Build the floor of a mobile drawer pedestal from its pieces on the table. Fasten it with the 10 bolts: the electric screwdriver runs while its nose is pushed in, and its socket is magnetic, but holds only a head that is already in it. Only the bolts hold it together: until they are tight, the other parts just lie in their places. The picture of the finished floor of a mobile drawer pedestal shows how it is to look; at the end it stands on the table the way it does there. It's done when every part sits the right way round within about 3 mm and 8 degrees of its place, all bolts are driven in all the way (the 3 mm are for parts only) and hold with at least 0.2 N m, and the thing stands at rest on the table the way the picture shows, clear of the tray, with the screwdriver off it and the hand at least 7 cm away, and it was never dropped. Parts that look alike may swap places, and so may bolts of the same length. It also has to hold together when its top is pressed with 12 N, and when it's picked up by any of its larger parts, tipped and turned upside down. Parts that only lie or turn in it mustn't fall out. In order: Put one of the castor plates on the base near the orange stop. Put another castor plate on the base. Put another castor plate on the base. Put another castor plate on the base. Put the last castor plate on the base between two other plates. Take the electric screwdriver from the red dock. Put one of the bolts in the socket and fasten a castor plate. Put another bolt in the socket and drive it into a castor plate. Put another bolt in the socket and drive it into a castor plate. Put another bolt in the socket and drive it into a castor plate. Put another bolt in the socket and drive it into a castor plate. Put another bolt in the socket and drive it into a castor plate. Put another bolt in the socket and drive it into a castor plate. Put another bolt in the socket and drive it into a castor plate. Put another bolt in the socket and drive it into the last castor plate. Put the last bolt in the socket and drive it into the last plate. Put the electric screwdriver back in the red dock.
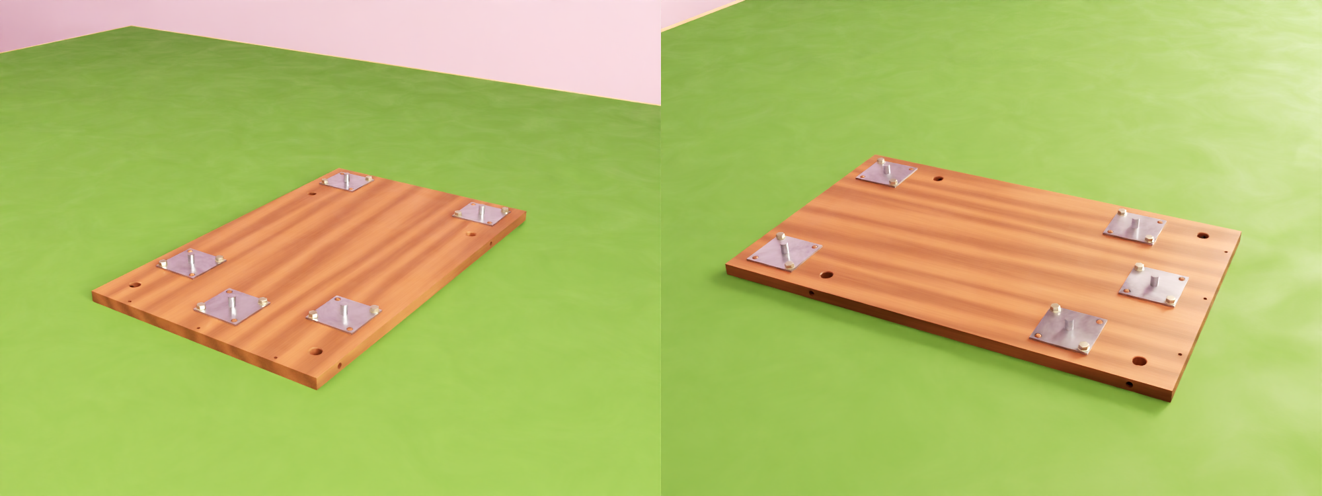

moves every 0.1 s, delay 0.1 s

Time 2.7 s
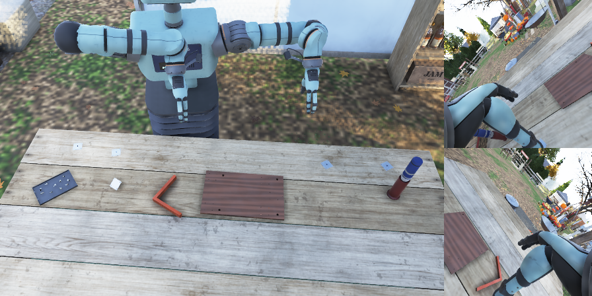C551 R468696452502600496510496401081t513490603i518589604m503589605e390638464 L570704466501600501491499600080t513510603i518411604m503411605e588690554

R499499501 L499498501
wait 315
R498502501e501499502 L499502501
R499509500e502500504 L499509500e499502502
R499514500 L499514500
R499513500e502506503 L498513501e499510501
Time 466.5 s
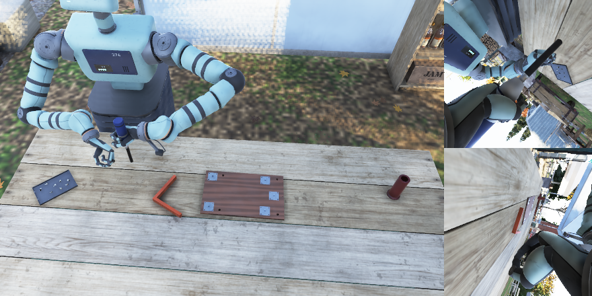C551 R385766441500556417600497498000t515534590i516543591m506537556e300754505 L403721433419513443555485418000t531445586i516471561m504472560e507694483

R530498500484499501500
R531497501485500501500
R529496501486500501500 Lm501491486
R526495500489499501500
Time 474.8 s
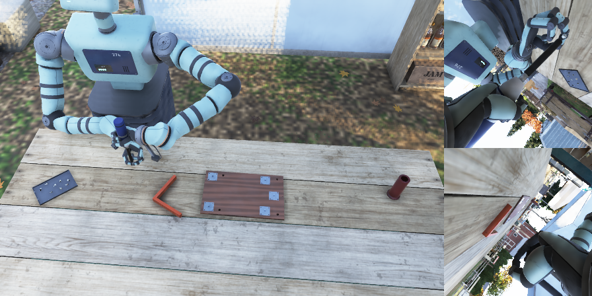C551 R412759438509519402600499509000t515534591i516543592m505536558e321760503 L402721435409513460538485409000t531445585i517471561m505472560e503695478

hold
Li501493480
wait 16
Lm501491487
hold
hold
hold
hold
Lt497491495
hold
hold
Lm500491487
hold
hold
hold
hold
hold
hold
Lt497490493
hold
Li502493480m500491486
hold
hold
Lt498491494
hold
hold
hold
hold
hold
hold
hold
Li501493480
hold
hold
hold
hold
R500497501500499499500 Lm499491487
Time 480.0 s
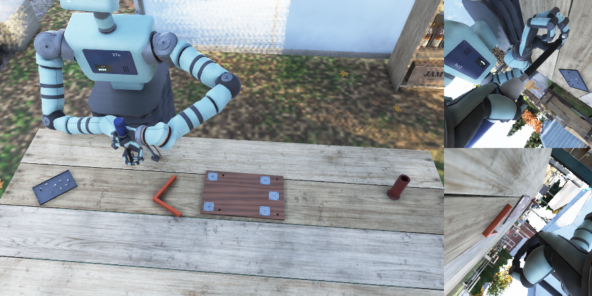C551 R412759438509519402600499509000t515534591i516543592m505536558e321760503 L402721436409513460538485409000t531445586i516471561m505472560e503695478

R500495501500499497500
R499494502500500496500
R499493502500500497500
R499494501500499498500 Lm500491487
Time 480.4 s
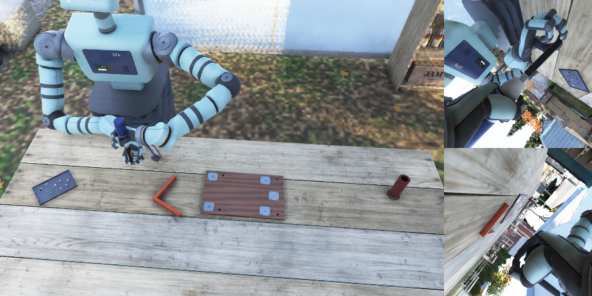C551 R413758438510519402599494510000t515534591i516543592m505536558e321760503 L402721435409513460538485409000t531445586i516471561m504472560e503695478

R499495500
Lm501491487
R499497501
R499497501
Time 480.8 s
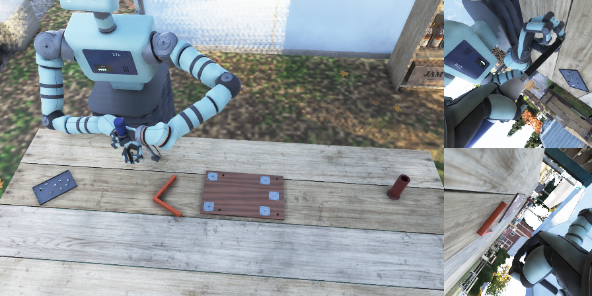C551 R413757438512519403599493510000t515534591i516543592m505536558e321760503 L402721435409513460538485409000t531445586i516471561m504472560e503695478

hold
R500498500
R501498501e501498496 Li502493480
hold
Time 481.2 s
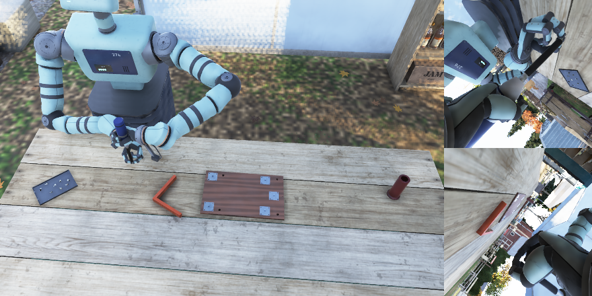C551 R413757438511519403599493510000t515534591i516543592m505536558e321760502 L402721436409513460538485409000t531445586i516471561m505472560e503695478

R499498503
hold
R499498503
R498498502
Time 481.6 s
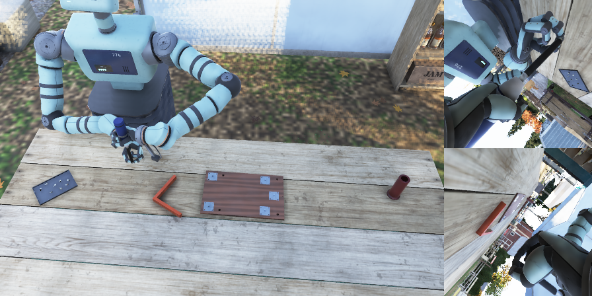C551 R413756438512519403599493510000t515534591i516543592m505536558e321760502 L402721436409513460538485409000t531445586i517471561m505472560e503695478

R498497501
R498497501
R498498500
R498498500
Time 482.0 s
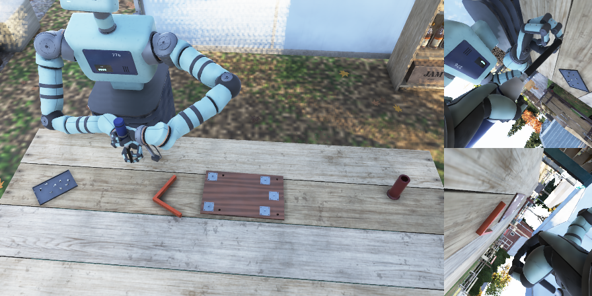C551 R412756438512519403599493510000t515534591i516543592m505536558e320759502 L402721435409513460538485409000t531445586i517471561m505472560e503695478

R499498500
hold
R500498500 Li501493480
hold
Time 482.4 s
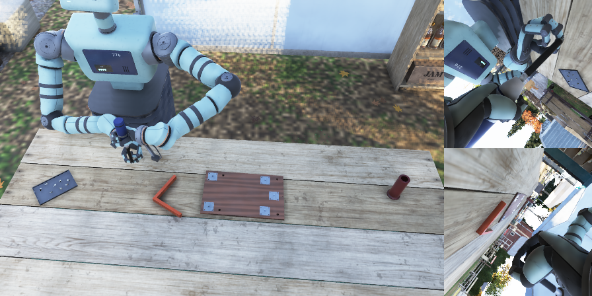C551 R412756438512519403599493510000t515534591i516543592m505536558e320759502 L402721435409513460538485409000t531445586i517471561m505472560e503695478

R500497502
hold
R499497502
R499498502
R499501501
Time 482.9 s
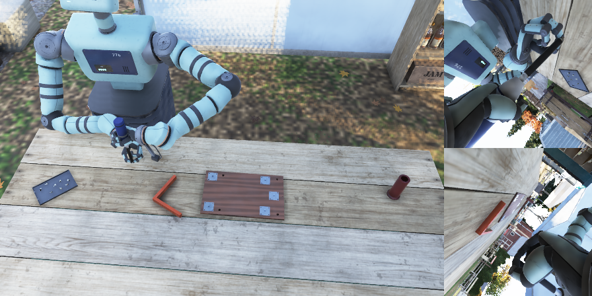C551 R413756438512519403599493510000t515534591i516543592m505536558e320759502 L402721436409513460538485409000t531445586i516471561m505472560e503695478

R499503501
R499504500
R499505500
R499505501
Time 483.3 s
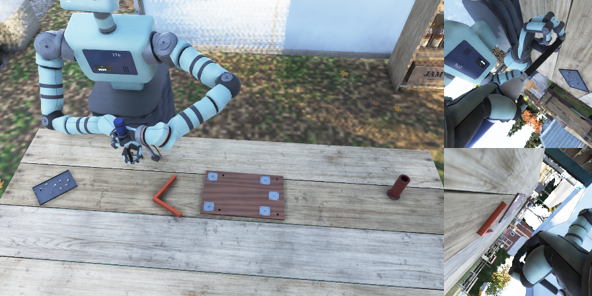C551 R413757438512519403599493510000t515534591i516543592m505536558e320760502 L402721435409513460538485409000t531445586i516471561m505472560e503695478

R500503502
R500501501
R499499501
hold
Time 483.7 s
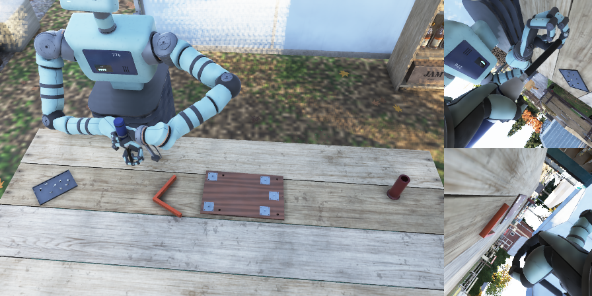C551 R413760438512519403599493510000t515534591i516543592m505536558e321760503 L402721436409513460538485409000t531445586i516471561m505472560e503695478

hold
hold
hold
hold
hold
hold
hold
hold
hold
hold
hold
Lm499491486
hold
hold
hold
Lm500491487
hold
Lm501491487
hold
hold
hold
hold
hold
Li502493481
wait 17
Li501493481
hold
hold
hold
hold
hold
hold
hold
hold
hold
hold
hold
Lm500491487
hold
hold
hold
hold
hold
hold
hold
R499497501499500499500
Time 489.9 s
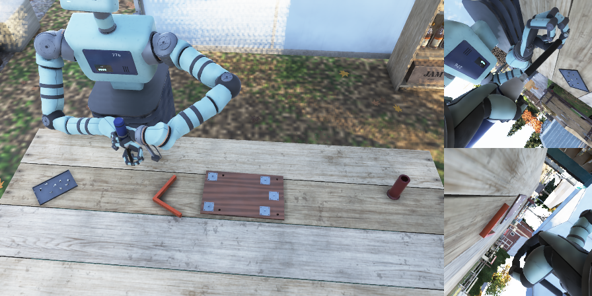C551 R413760438512519403599493510000t515534591i516543592m505536558e320760503 L402721436409513460538485409000t531445586i516471561m505472560e503695478

R498495501497499497500
R498493502496498495500
R498494502496498495500
R498495502497498497500
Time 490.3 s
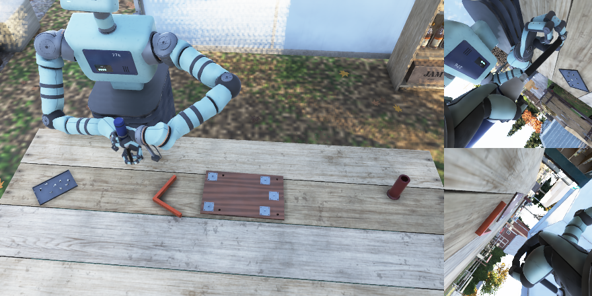C551 R413758438515514402598488513000t515534591i516543592m505536558e320762506 L402721436409513460538485409000t531445586i516471561m505472560e503695478

R499495502
R499495502
R499496501
hold
